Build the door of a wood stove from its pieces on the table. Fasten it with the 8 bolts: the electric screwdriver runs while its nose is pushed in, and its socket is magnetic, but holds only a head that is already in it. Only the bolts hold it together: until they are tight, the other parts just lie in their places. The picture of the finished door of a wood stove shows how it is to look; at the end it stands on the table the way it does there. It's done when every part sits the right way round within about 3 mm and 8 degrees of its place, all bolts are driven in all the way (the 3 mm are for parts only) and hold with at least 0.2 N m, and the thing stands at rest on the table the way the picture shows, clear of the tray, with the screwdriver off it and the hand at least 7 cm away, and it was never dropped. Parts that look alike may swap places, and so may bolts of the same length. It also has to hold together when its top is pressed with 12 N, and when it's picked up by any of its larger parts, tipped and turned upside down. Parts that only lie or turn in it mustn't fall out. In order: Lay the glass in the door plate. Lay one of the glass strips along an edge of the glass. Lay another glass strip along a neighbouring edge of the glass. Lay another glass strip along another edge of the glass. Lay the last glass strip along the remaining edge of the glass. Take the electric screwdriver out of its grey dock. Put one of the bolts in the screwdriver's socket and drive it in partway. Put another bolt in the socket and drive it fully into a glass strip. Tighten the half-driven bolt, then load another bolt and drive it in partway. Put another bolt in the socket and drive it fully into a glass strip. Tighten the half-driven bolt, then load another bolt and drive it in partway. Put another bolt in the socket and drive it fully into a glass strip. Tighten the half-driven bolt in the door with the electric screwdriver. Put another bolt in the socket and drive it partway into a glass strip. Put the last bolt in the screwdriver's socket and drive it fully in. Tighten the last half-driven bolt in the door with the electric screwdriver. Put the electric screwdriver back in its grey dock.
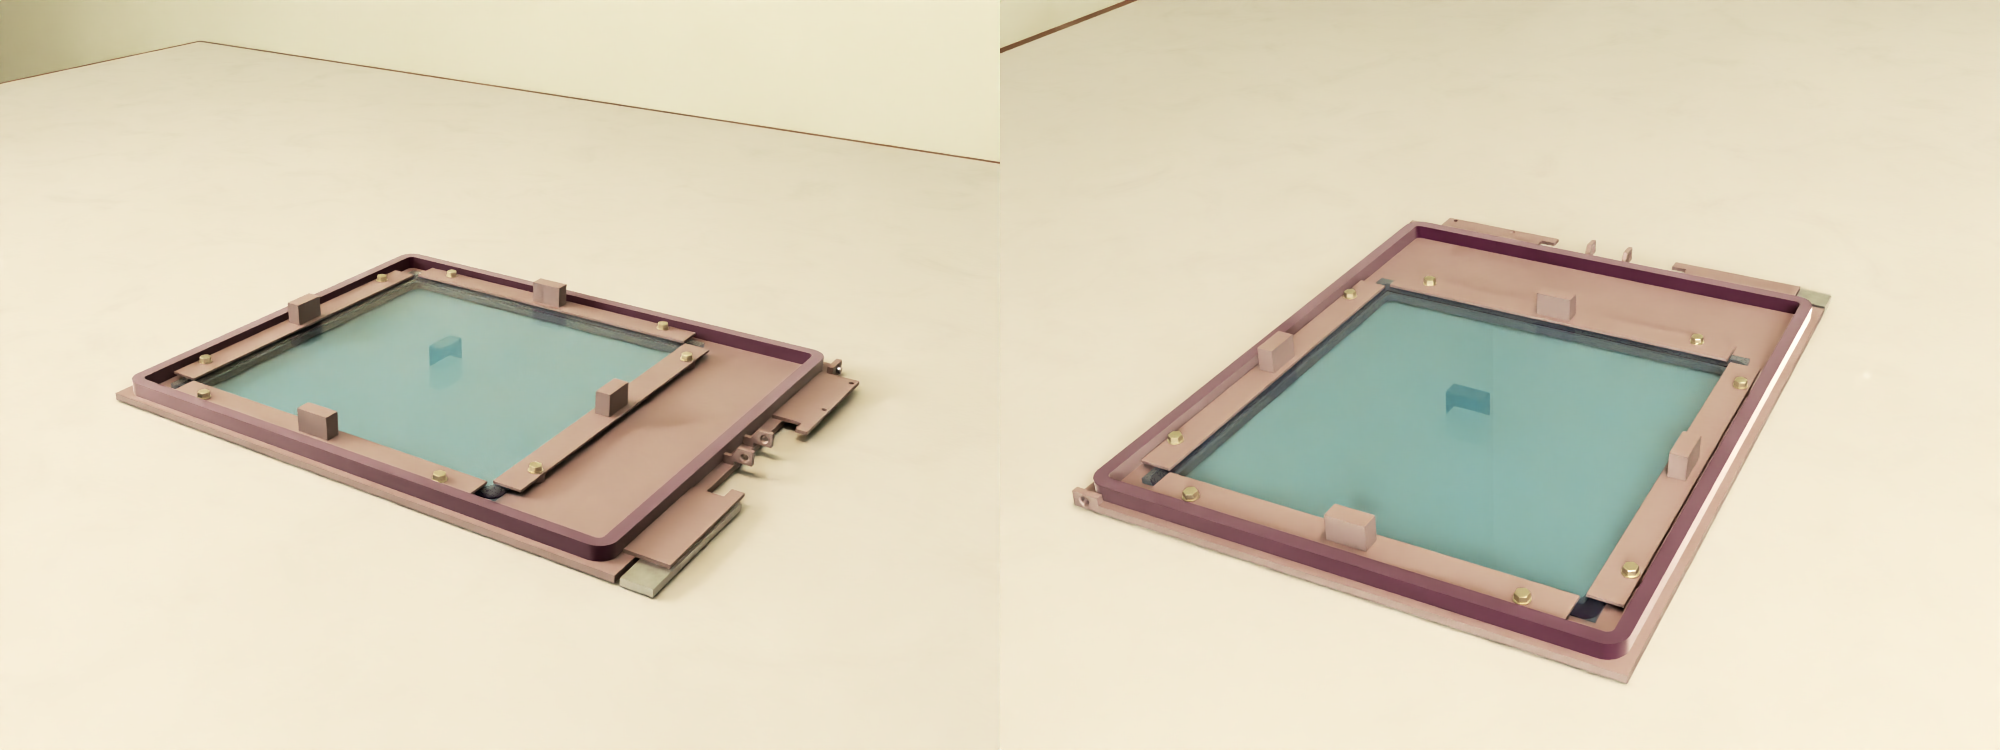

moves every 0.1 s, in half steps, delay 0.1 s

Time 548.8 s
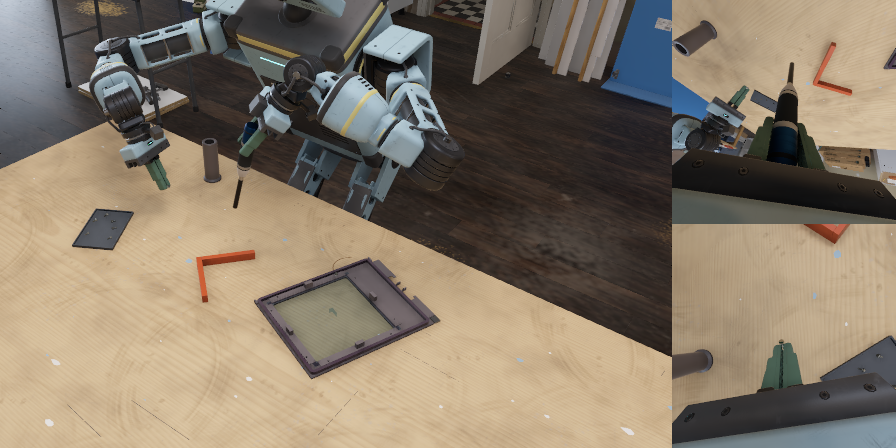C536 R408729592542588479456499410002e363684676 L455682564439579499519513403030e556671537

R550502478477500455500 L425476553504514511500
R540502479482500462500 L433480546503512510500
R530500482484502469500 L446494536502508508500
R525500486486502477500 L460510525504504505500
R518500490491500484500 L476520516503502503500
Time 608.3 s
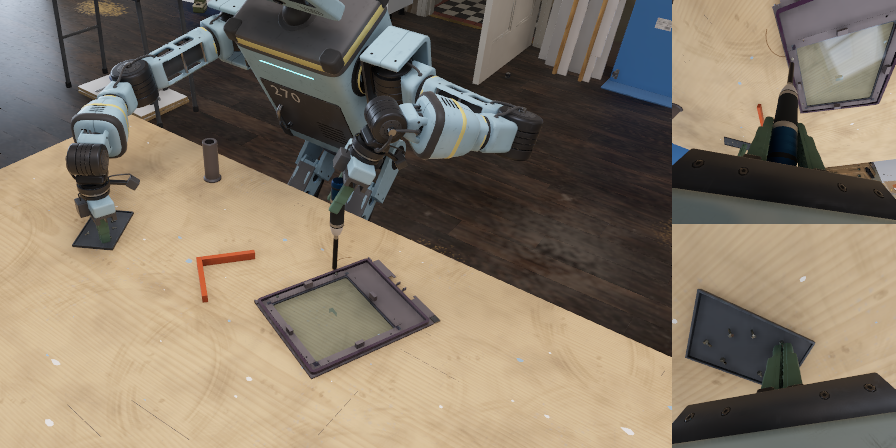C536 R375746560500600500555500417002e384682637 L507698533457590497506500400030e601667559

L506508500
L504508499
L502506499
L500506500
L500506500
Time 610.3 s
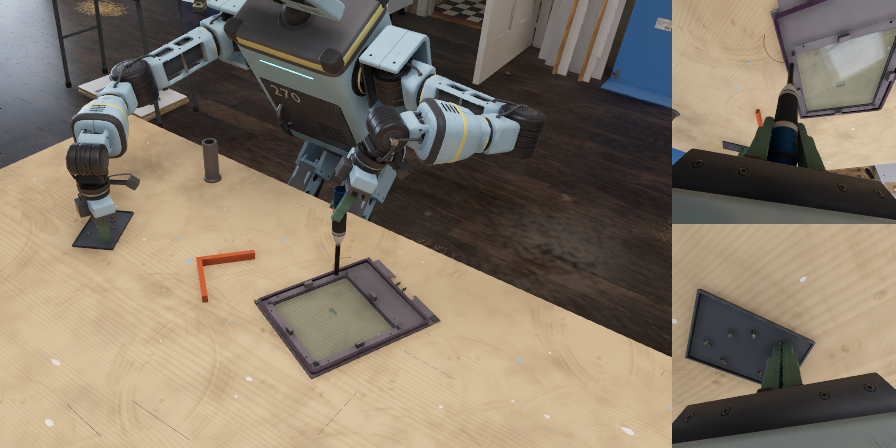C536 R375746561500600500555500417002e384682637 L508703533457590497506500400030e603667561

hold
hold
hold
hold
L500510500
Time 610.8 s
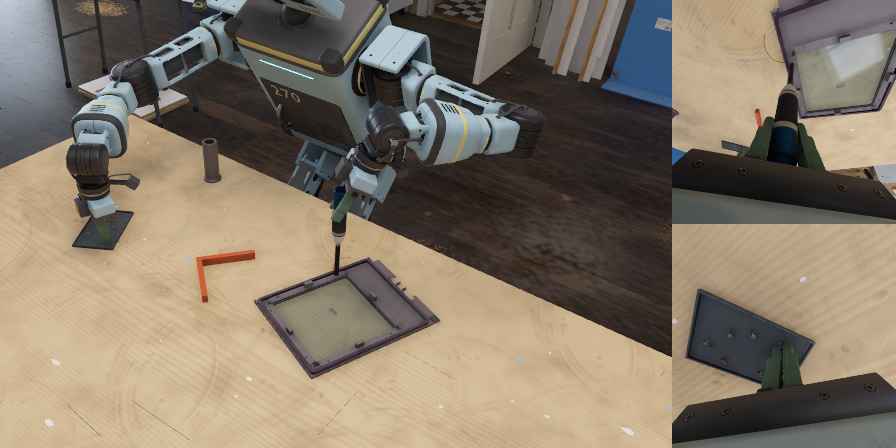C536 R375746561500600500555500417002e384682637 L508703533457590497507500400030e603667561

hold
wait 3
L500510500
hold
hold
hold
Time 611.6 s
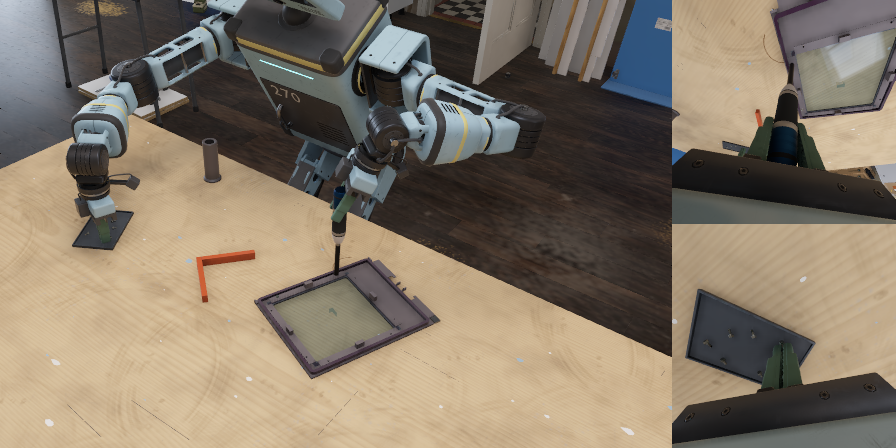C536 R375746561500600500555500417002e384682637 L508703533457590497506500400030e603667561

hold
hold
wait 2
L499508498
L499502498
L500496500
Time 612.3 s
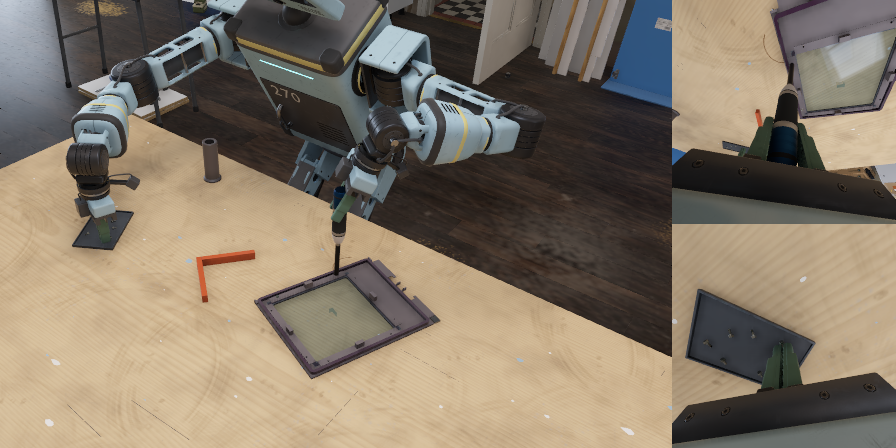C536 R375746561500600500555500417002e384682637 L508703533457590497506500400030e603667561

L500490500
L500488500
L500484500
L500486500
hold
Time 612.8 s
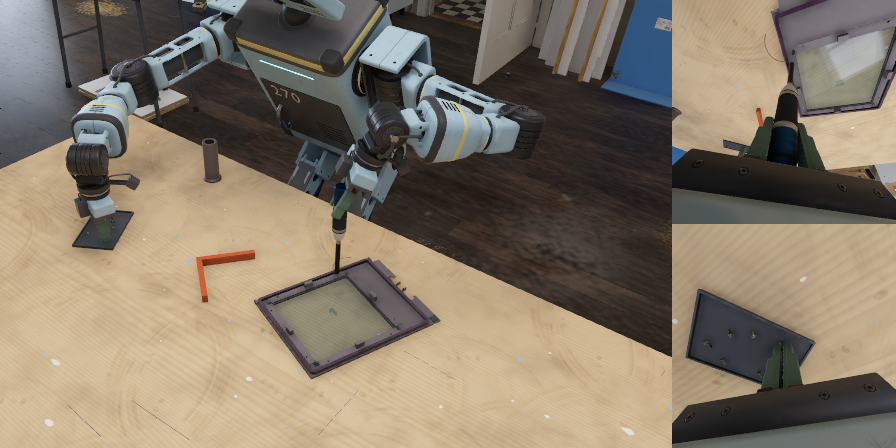C536 R375746561500600500555500417002e384682637 L508701533457590497506500400030e602666561

hold
hold
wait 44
L498498501
R500486500 L493484504
R500466500 L487466511501500502500
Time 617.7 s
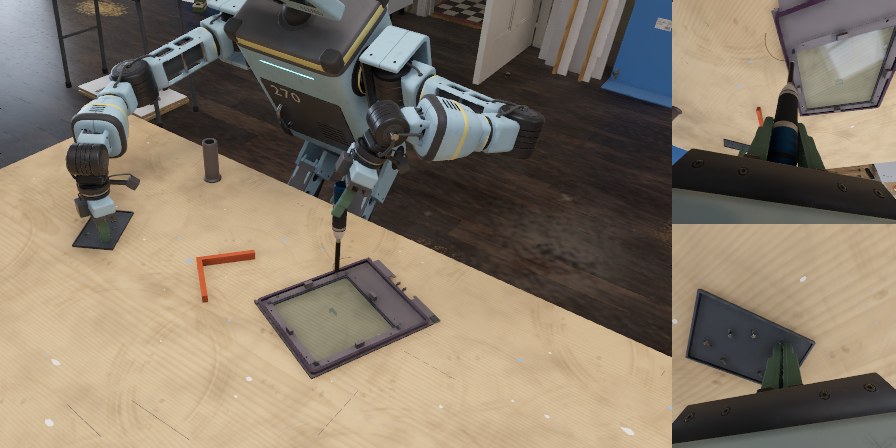C536 R375746561500600500555500417002e384682637 L508700533457590497506500400030e602666560

R510452512501510497500e480472515 L462460525504500505500
R525450532503526495500 L434464542505498509500e456504461
R538460555505542490500 L414470554506498511500
R551472570505556484500 L407472559506500511500
R561482579505566482500 L406476559506500511500
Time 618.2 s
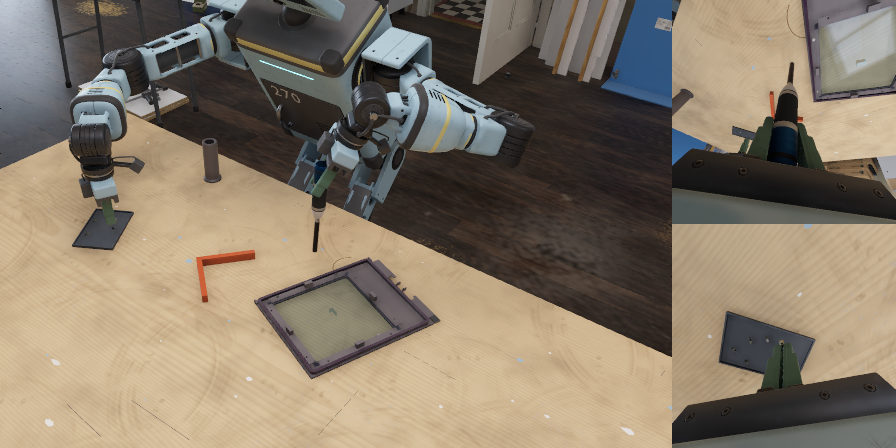C536 R380735567504600501540499408002e377677643 L495691541452588499507503400030e593668553

R563482581503568482500 L407474559506500513500
R567484577499568477500 L407472559506498513500
R571486572497568470500e465518589 L407472557506498513500e409500464
R576488555492558461500 L407474557506500513500
R578490534487546454500 L407474559506500513500
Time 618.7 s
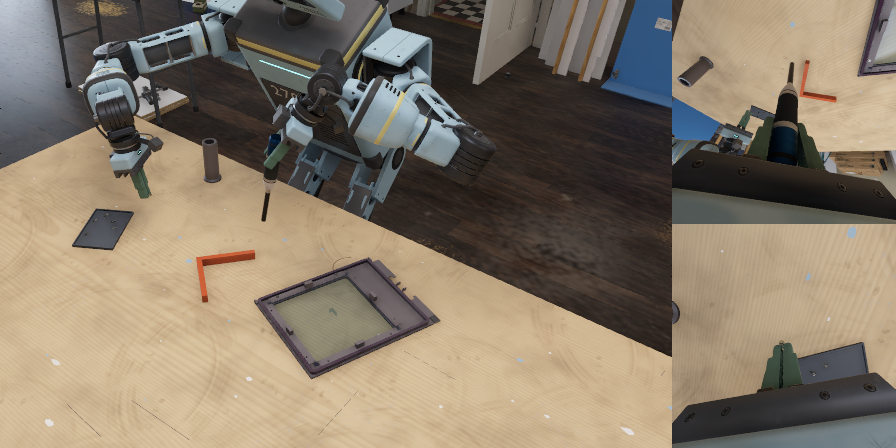C536 R395731585520598495485498401002e365681665 L472686555444583503507509401030e570670540

R573496511482530449500 L409476558506500513500
R564498490479516446500 L411474556506498513500e404490489
R553500481478506450500 L418476551506498511500
R542502480478502459500 L428482546505500509500
R534502483483502468500 L444496535504500507500
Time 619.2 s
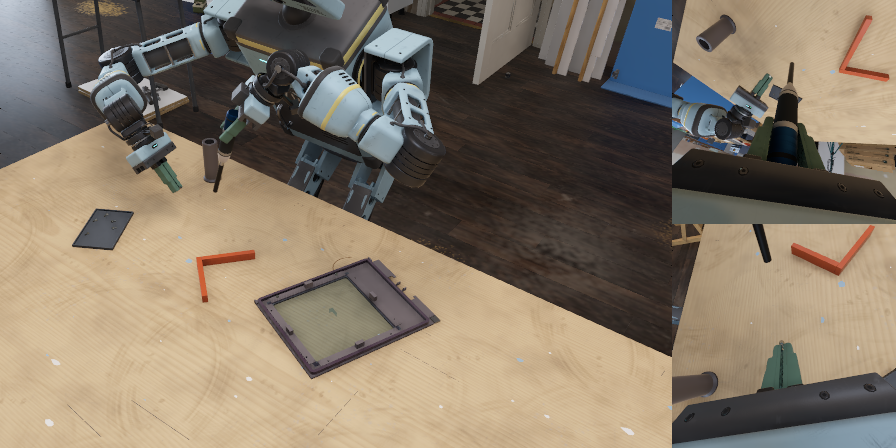C536 R414729590555579473456500410002e364692680 L447679570435576507507515401030e544669536

R527500485488502475500 L458512526502500506500
R520498490490500482500 L475520514501500504500
R513500494494500489500 L487518506
R505500496496500495500 L495512504
hold
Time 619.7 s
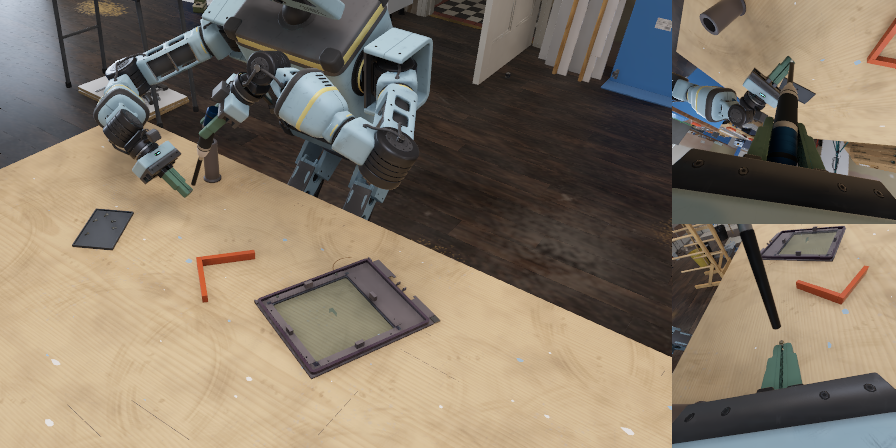C536 R422729586572559463455500411002e367700682 L435681578432573509506518402030e533671537

hold
L502498499
hold
hold
hold
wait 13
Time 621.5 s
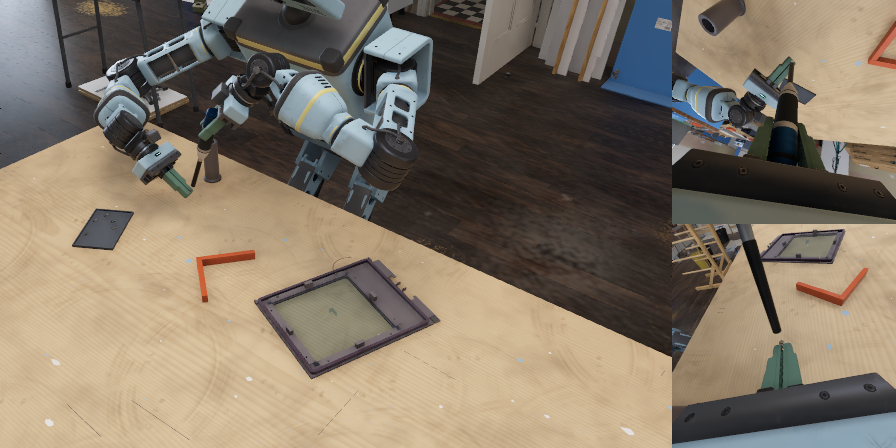C536 R422730586573558463455499411002e367700682 L434682578432573509506518402030e533671537

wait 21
L500502500
L498506501
L496508501
L494508502
L494508502
L496506501
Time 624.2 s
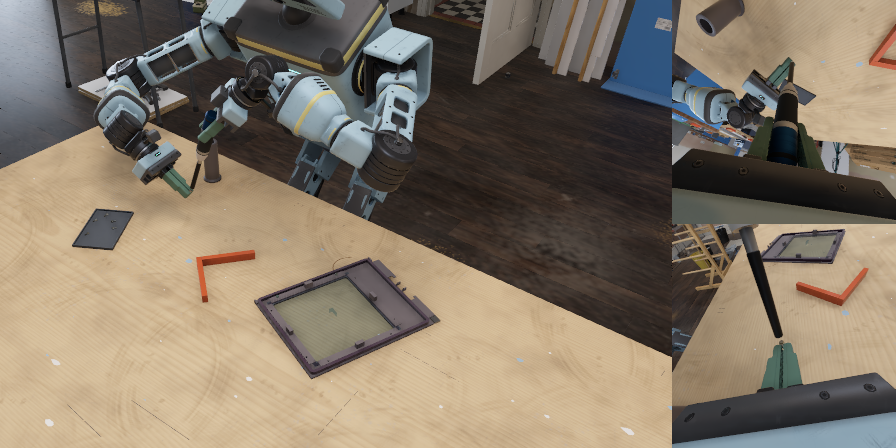C536 R422730586573558463455499411002e367700682 L434684578432573509506518402030e533673537

L498504501
L498504501
hold
L500502500
hold
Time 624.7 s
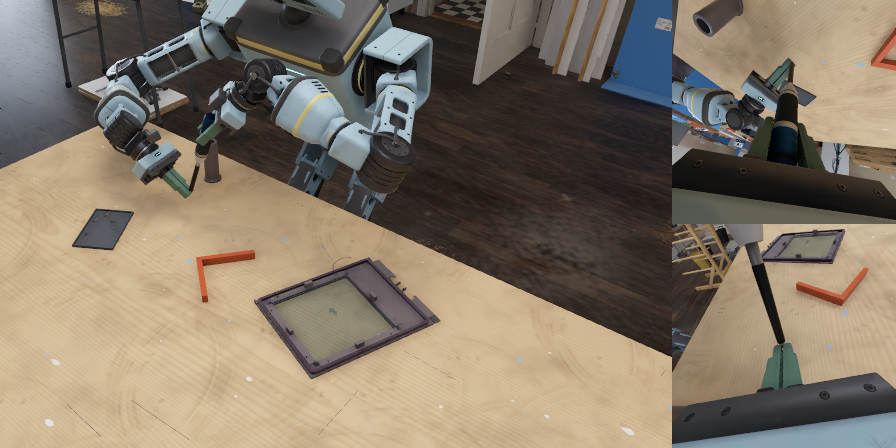C536 R422730586573558463455499411002e367700682 L433685578432573509506518402030e532674537

L500500500
L500500500502492499500
L499502498507478496500e490488501
L499502498511466494500
L501500497511464494500
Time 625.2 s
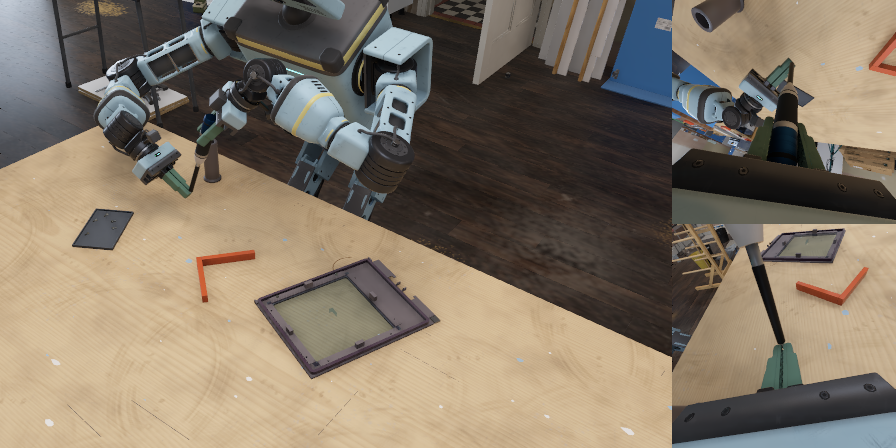C536 R422730586573558463455500411002e367700682 L433686578432573506514520403030e531673537

L501500497511464494500
L501500497511464494500
R500498500 L501502497511464494500
L501502497511464494500
L503500497513464494500
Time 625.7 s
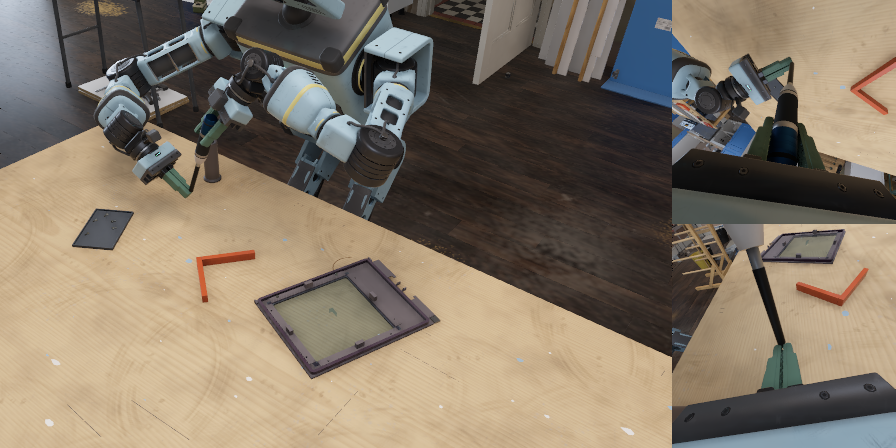C536 R422729586573558463455499411001e367700682 L433686578437577491546528416030e525670538

L503500497513464494500
L503500497511464494500e475484506
L502500499511464494500
L504500499511464494500
L504500499511464494500
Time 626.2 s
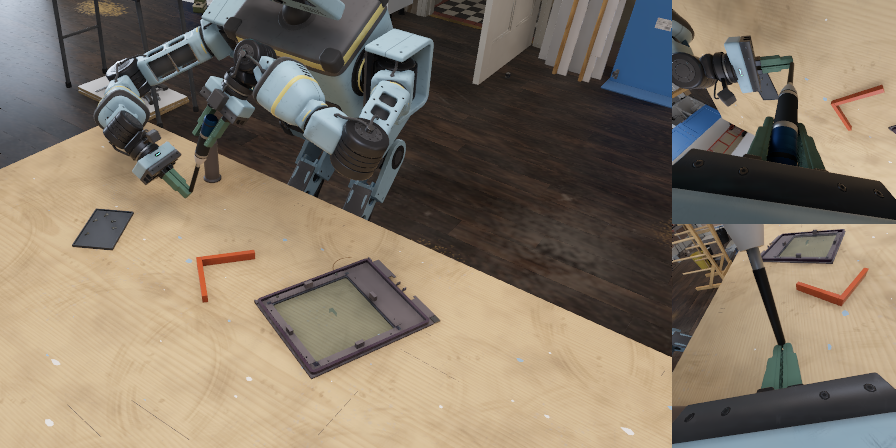C536 R422729586573558463455500411002e367700682 L434687577446582480573533440030e518667540

L503500497513464494500
L504500499513464494500e476482510
L502500499509472495500e485476507
hold
hold
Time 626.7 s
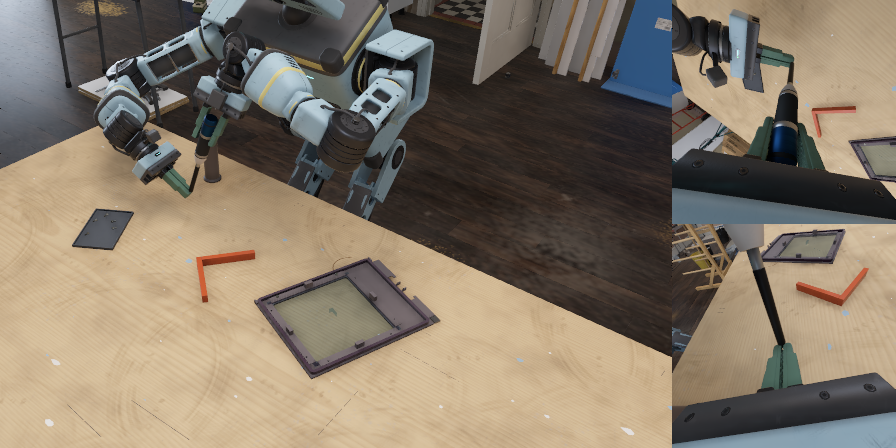C536 R422729586573558463455500411002e367700682 L435687576458587473589534470030e512664542

hold
hold
hold
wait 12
R500500500500500500514
R500500500500500500508
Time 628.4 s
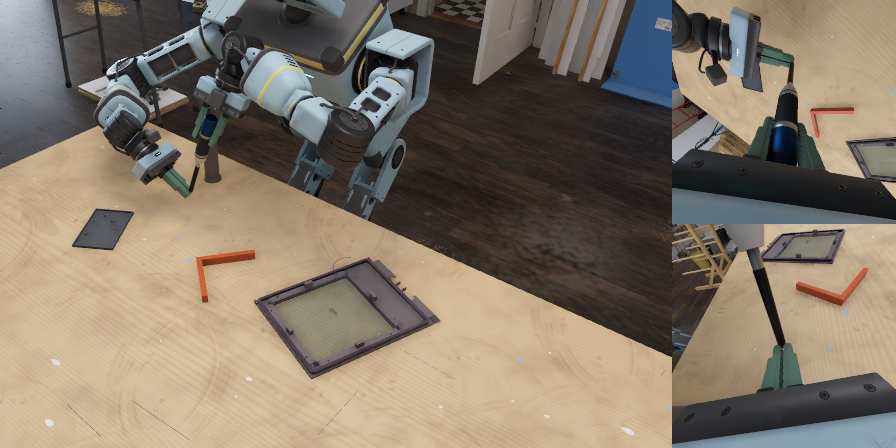C536 R422729586573558463455499411002e367700682 L435687576459587473589533470030e512663542

hold
hold
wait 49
R495500504 L504492499
R476502512 L512476490500502500500
R456504520501496504500 L522468476499506498500e536462489
